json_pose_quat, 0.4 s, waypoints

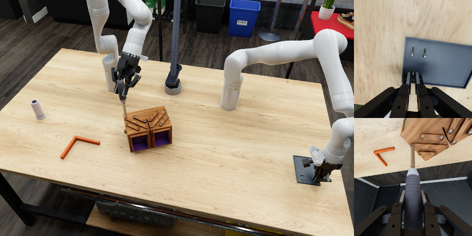R 415 -119 311, 64 -15 -75, 23 97 0, 29. L 461 740 28, 0 0 -100, -98 -18 0, 8. Camera 1250 296 1046, -69 -15 -70, -22 98 1
{"right": {"position": [0.415, -0.119, 0.311], "rotation": [0.351, 0.110, 0.929, -0.039], "gripper": 0.029}, "left": {"position": [0.461, 0.740, 0.028], "rotation": [0.000, 0.769, -0.639, 0.001], "gripper": 0.008}}

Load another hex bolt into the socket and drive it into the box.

{"right": {"position": [0.413, -0.120, 0.317], "rotation": [0.350, 0.108, 0.930, -0.039], "gripper": 0.000}, "left": {"rotation": [0.000, 0.769, -0.639, 0.002], "gripper": 0.009}}
